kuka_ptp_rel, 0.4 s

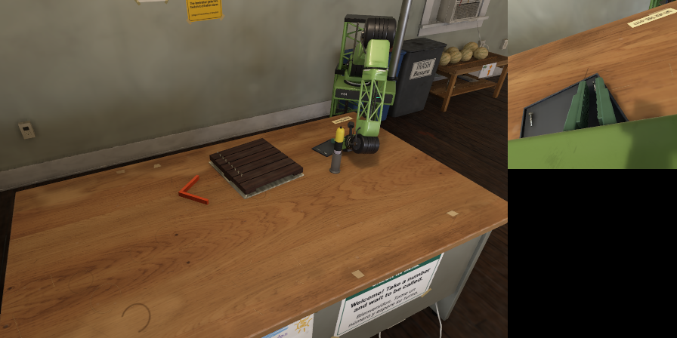R joints -7 58 98 -32 87 -13, 724 -52 15, -69 -61 -39, -66 75 0, 13. Torso joints 569. Base. Camera 2298 63 876, -79 -26 -56, -31 95 -1

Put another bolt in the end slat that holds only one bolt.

PTP_REL {A1 0.11, A2 0.33, A3 -0.23, A4 -0.10, A5 -0.11, A6 0.02}
